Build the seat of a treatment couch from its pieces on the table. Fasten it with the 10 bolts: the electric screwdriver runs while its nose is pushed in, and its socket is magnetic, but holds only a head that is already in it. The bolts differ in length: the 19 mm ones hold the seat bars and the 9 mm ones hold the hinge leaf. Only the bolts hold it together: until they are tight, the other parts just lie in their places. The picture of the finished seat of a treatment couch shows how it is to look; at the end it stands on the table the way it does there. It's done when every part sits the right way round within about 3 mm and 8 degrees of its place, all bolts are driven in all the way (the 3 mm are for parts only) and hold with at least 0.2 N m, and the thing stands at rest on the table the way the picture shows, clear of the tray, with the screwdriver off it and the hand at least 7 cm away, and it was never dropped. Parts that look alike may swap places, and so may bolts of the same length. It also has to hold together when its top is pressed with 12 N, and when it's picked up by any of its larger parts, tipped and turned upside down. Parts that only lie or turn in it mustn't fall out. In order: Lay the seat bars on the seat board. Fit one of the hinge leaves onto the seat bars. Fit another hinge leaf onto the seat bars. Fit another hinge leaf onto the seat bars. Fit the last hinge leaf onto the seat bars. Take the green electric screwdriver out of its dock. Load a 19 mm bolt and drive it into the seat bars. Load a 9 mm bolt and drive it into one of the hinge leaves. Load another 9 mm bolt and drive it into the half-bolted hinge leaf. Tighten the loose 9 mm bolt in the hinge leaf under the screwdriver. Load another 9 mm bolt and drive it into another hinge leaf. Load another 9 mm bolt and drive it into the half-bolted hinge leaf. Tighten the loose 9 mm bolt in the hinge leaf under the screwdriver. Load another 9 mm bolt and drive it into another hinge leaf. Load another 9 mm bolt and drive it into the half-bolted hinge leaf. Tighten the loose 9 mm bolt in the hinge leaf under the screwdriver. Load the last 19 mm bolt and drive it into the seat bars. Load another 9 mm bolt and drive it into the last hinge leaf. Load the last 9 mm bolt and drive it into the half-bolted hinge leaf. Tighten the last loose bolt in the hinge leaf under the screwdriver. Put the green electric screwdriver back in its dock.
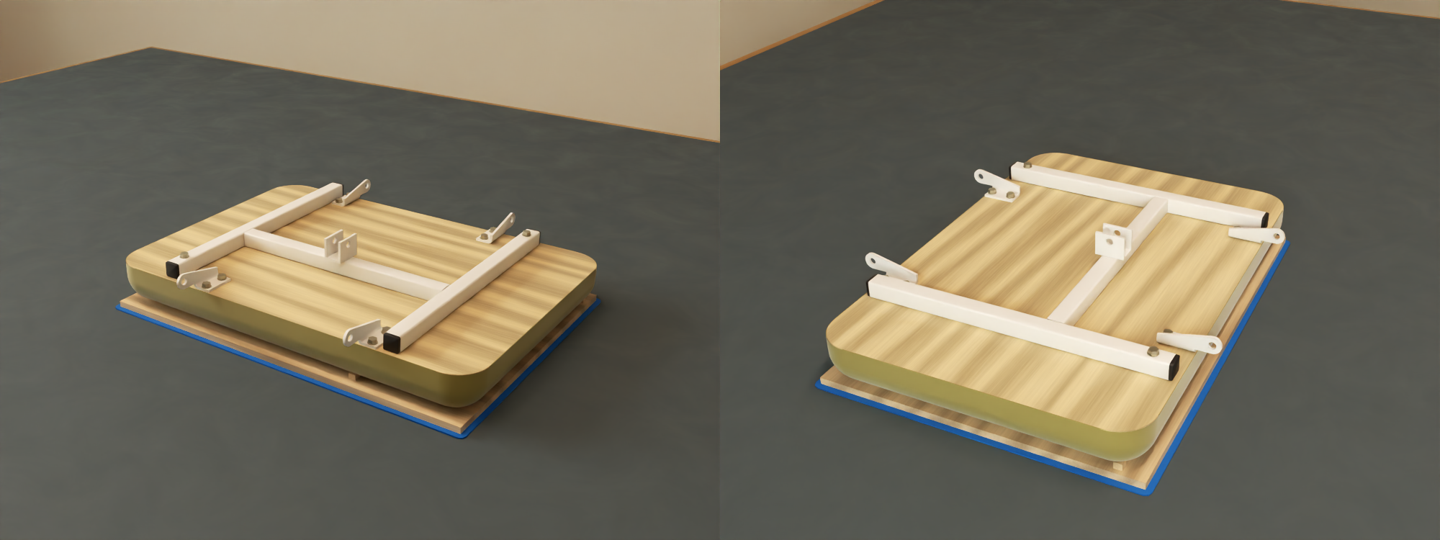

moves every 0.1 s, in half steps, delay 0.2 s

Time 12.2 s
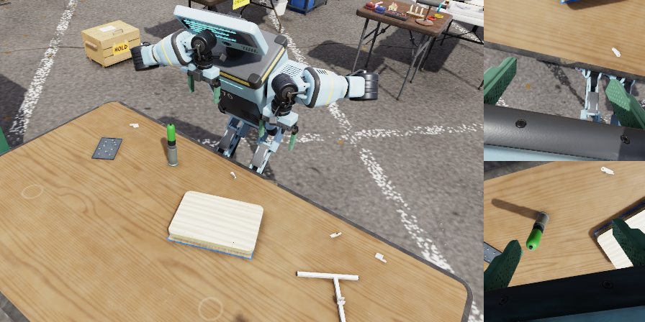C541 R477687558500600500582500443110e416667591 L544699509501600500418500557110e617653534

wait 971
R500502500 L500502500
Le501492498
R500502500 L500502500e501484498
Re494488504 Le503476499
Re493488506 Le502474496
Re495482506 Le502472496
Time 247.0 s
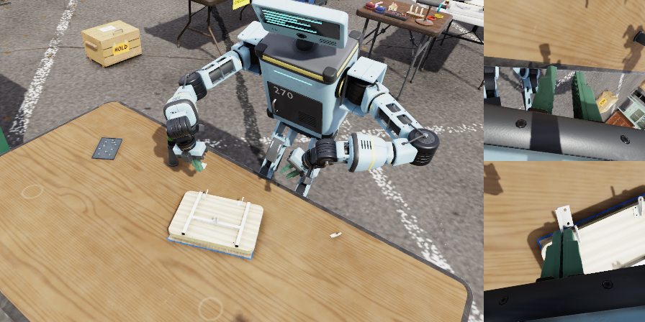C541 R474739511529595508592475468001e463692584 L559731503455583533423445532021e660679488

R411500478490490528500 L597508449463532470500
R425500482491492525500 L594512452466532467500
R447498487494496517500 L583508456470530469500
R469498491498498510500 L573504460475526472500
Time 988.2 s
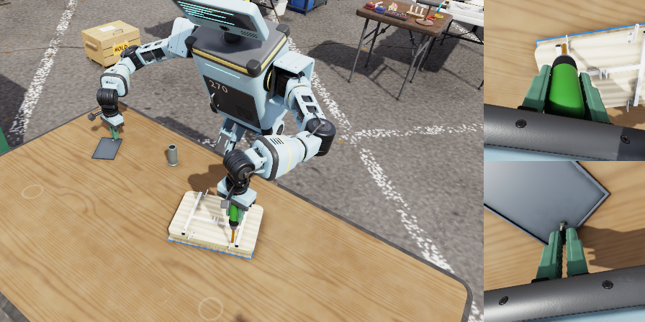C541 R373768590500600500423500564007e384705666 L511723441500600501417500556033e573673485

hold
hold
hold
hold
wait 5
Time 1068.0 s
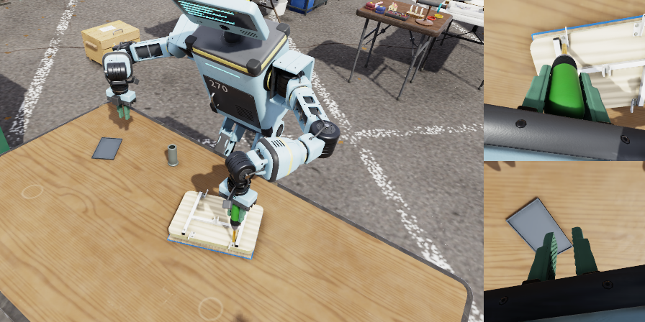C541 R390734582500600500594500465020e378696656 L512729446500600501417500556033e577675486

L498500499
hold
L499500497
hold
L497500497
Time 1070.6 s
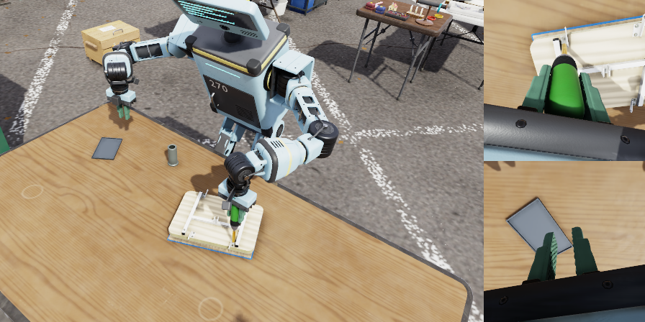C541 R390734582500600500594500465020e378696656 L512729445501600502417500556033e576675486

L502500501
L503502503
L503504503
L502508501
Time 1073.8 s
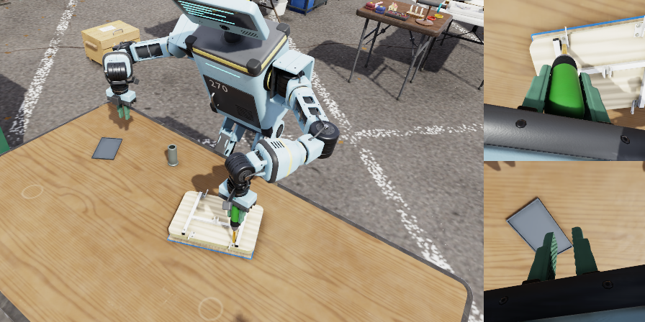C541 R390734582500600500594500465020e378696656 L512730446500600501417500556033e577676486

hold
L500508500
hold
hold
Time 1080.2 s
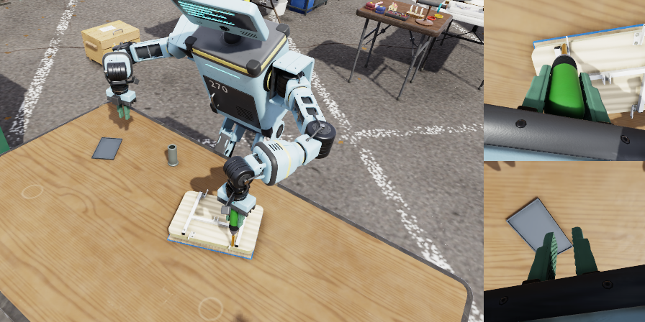C541 R390734582500600500594500465020e378697656 L511730442500600501417500556033e574675486

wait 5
L500504500
L500502500
L500500500
L500500500
hold
hold
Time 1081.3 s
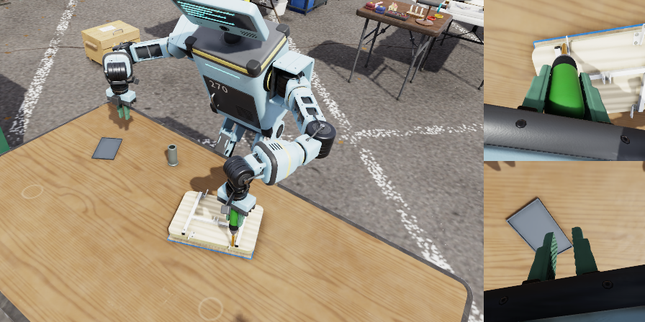C541 R390734582500600500594500465020e378697656 L511730442500600501417500556033e574675486

hold
hold
hold
hold
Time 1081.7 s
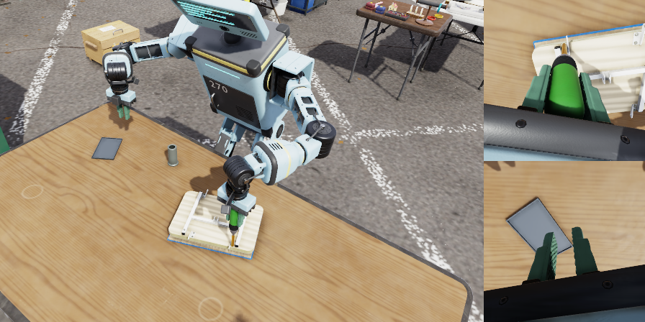C541 R390734582500600500594500465020e378697656 L511730442500600501417500556033e574675486

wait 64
L500498500
L500492500
L498480504
L493464510
L481458527
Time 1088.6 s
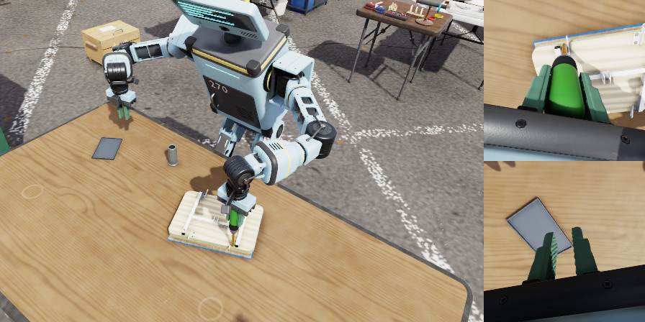C541 R390734581500600500594500465020e378697656 L511728442500600500417500556033e574675486

L470464548
L460472565
L452482577e489492500
L448490586500500500500
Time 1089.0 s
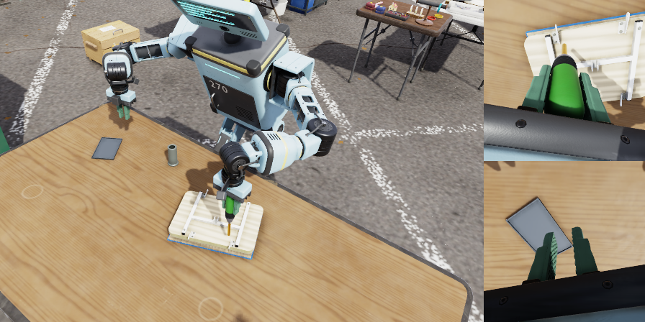C541 R390734581500600500594500465020e378696656 L505721452500600500417500556033e574673485

L446492592
L447492595
L448482593e465490495
L448480591
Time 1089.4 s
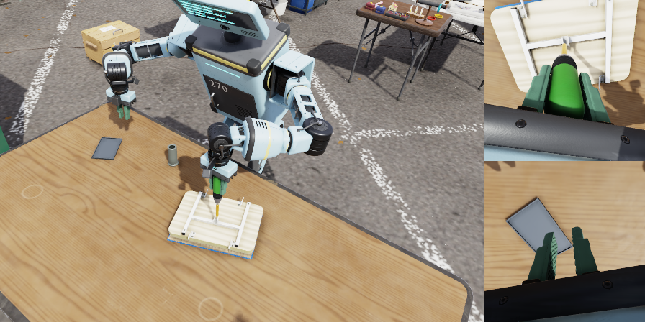C541 R390734581500600500594500465020e378696656 L493719471501600500417501556033e568672485

L447482590
L444486591
L444492591e435492504
L442492595
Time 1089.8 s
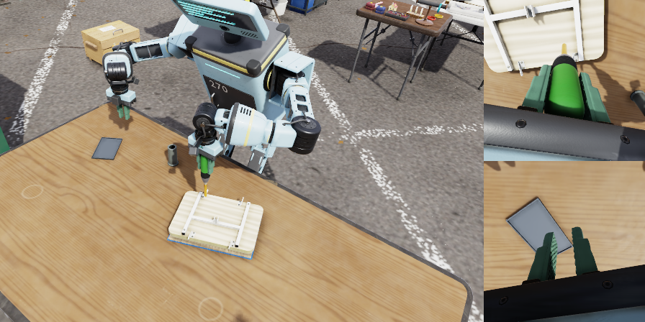C541 R390733581500600500594500465020e378696656 L483716489501600500417501556033e560671484

L442490597
L443490597
L445484594e421486520
L447484590
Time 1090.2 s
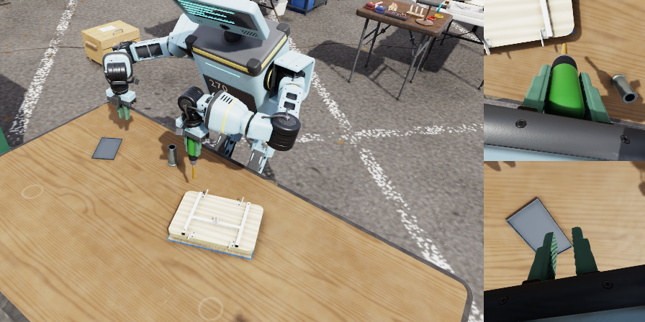C541 R390734582500600500594500465020e378696656 L468714512501600500417501556033e540669486

L446486587
L445488589
L444488591e418486542
L447490588
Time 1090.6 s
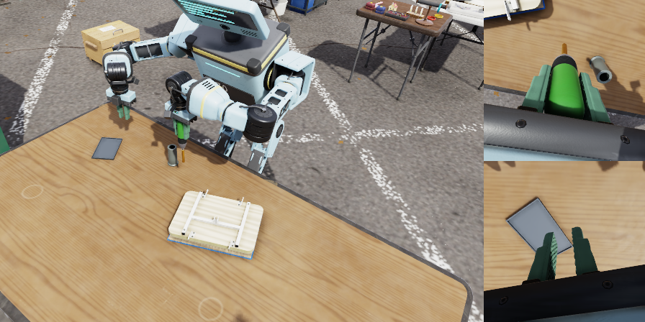C541 R390734581500600500594500465020e378696656 L456711532501600500417501556033e521667493

L451490581
L457494566
L472506549
L485510528
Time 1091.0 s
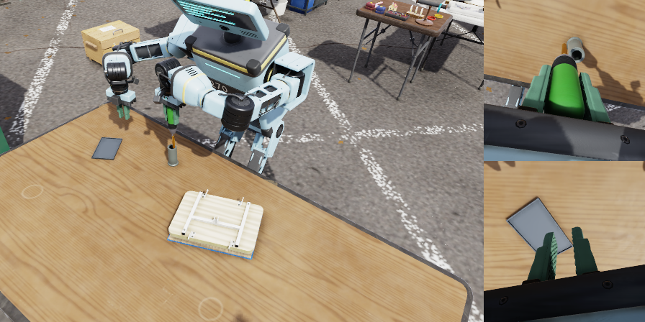C541 R390734582500600500594500465020e378696656 L445710549501600499417501556033e506665503

L494510513
L498506504
L502502501
hold
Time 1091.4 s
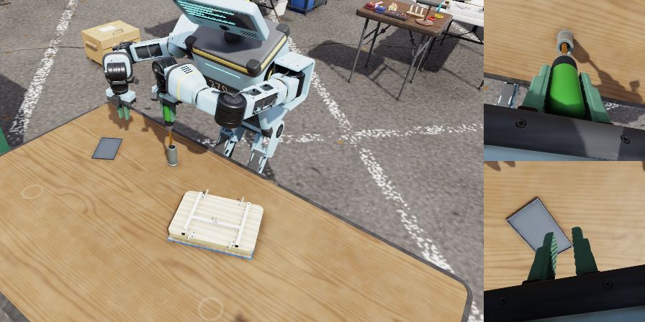C541 R390734581500600500594500465020e378696656 L443712553500600500417501556033e503666506

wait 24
L500500500
L500504504
L502514510
L502528514
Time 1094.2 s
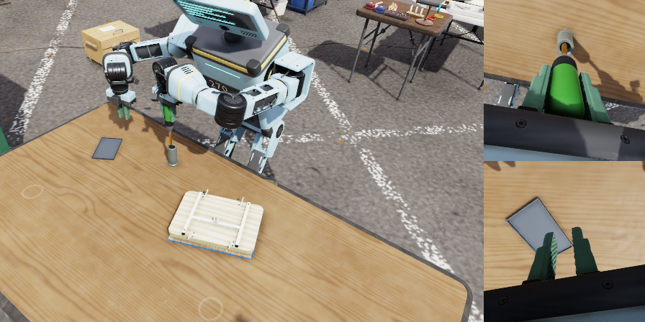C541 R390734581500600500594500465020e378696656 L443712553500600500417501556033e503666506

L501542513e497516503
L499554508
L499560502
L500562500
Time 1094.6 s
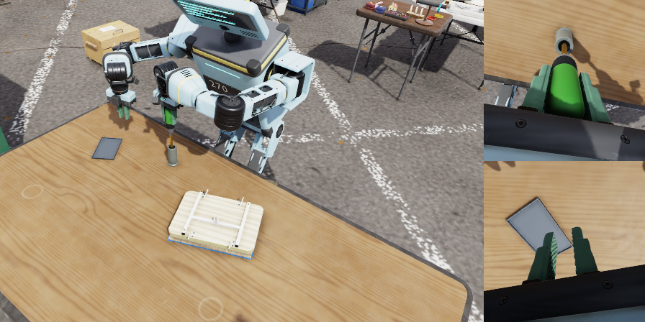C541 R390734582500600500594500465020e378696656 L443720556501600499417501556033e502670507

L503556499
L503548499
L501536498
L500524500
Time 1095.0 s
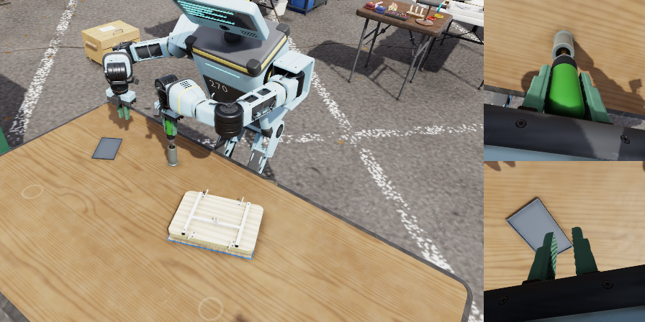C541 R390734581500600500594500465020e378696656 L443732556501600500417501556033e502676507

L500514500
L500506500
L500502500
hold
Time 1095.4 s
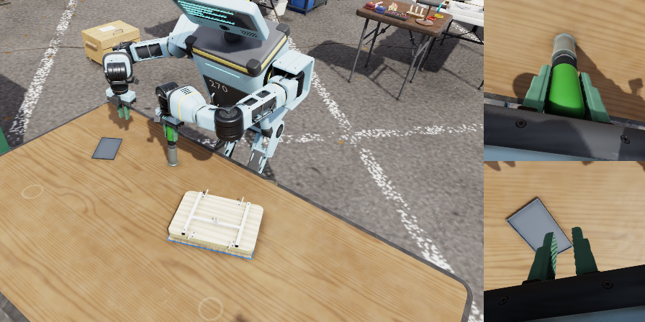C541 R390734581500600500594500465020e378696656 L444738556501600500417501556033e502680507

hold
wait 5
L500504500500500500527
hold
hold
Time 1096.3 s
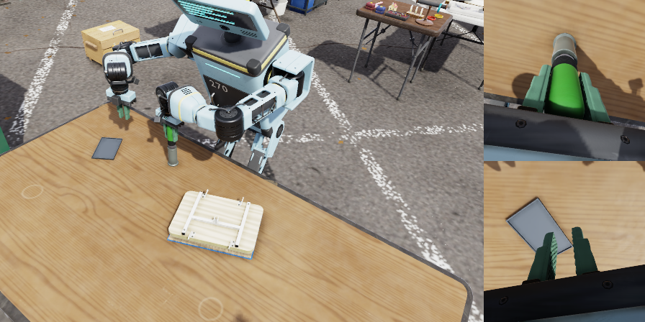C541 R390734582500600500594500465020e378696656 L444738556501600500417501556033e502680507

hold
hold
L500494500
L500486500
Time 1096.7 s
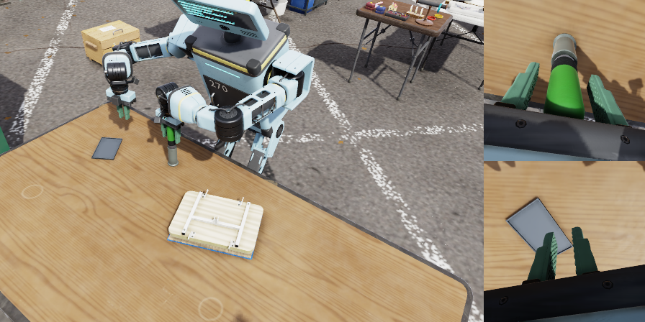C541 R390734582500600500594500465020e378696656 L444739556501600500417501556060e502680507

L500474500
L500464500e499474497
L500454500
L499444497
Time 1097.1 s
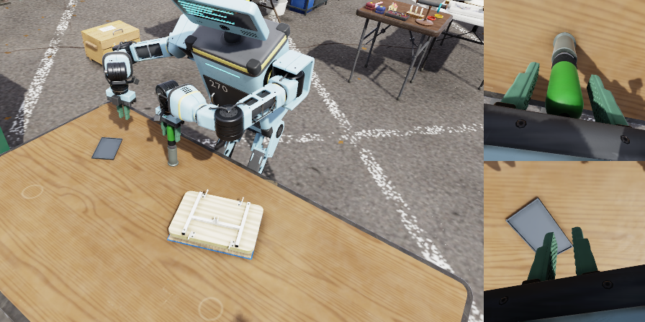C541 R390734581500600500594500465020e378696656 L444735556500600500417501556060e502677506

L501440498
L500440500
L499448502
L499460502
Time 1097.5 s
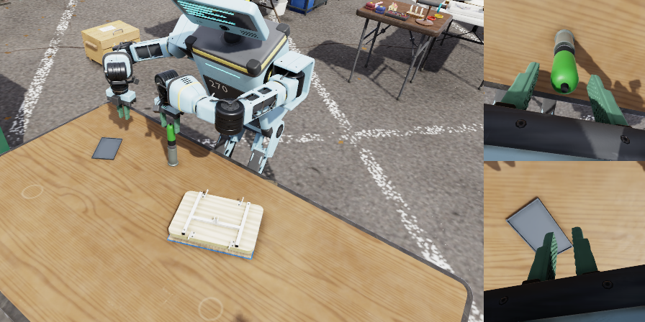C541 R390734581500600500594500465020e378696656 L444723556500600500417501556060e502670506

L498472499
L500484500
L500492500
hold
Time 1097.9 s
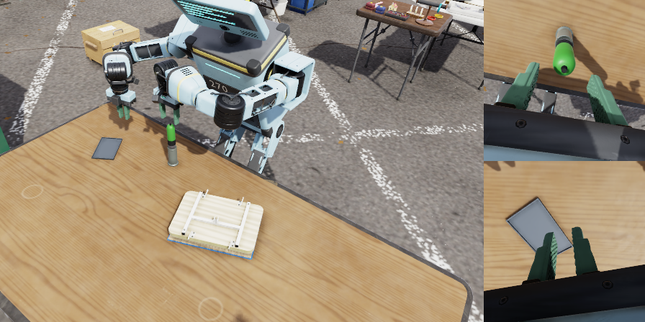C541 R390734582500600500594500465020e378696656 L443715556500600500417501556060e502667507

hold
hold
hold
hold
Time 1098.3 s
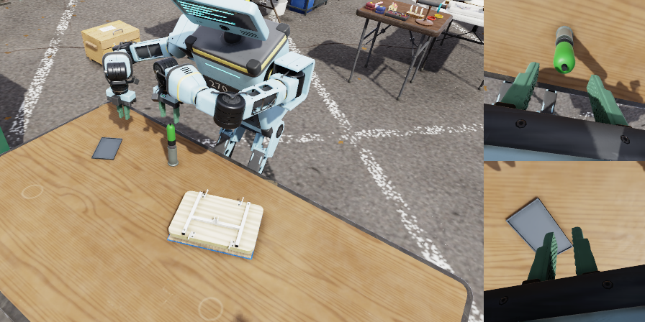C541 R390734582500600500594500465020e378696656 L443714556501600500417501556060e502667507

hold
hold
hold
hold
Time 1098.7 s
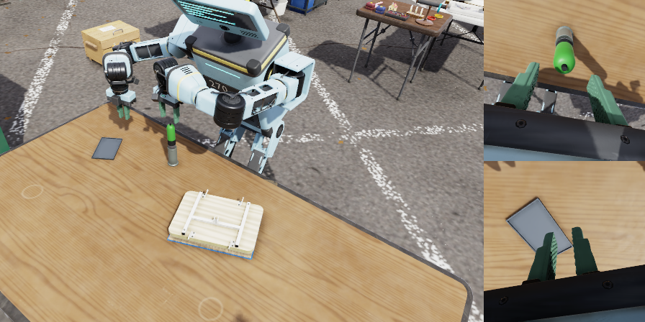C541 R390734582500600500594500465020e378696656 L443714556501600500417501556060e502667507

hold
hold
hold
hold
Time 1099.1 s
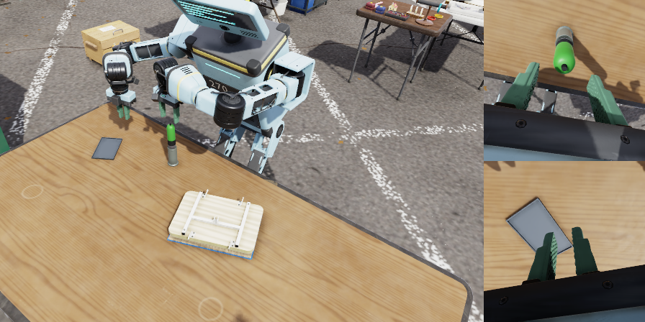C541 R390734582500600500594500465020e378696656 L443714556501600500417501556060e502667507

done
